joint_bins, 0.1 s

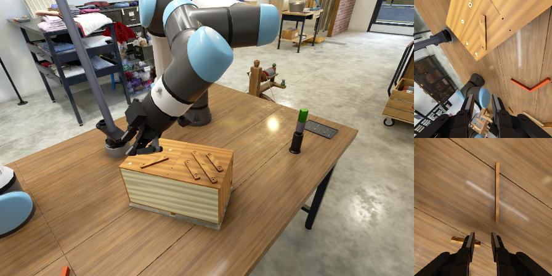R joints -82 -6 134 127 89 -113, 249 -763 102, 2 1 -100, -52 85 0, 29. L joints 31 26 66 68 54 -79, 426 -119 316, -59 -34 -74, 81 -30 -51, 31. Camera 854 -306 619, -58 58 -57, 72 70 -3

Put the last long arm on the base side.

127 134 128 135 129 125 86 128 125 133 135 120 147 93
